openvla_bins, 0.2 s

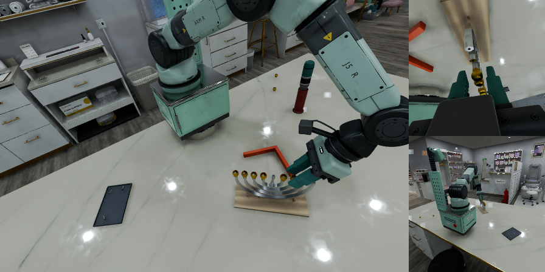R 234 105 476, -39 60 70, -20 69 -69, 31. Camera 1330, -15 -72 -68

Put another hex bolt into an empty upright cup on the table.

129 121 121 128 129 128 85
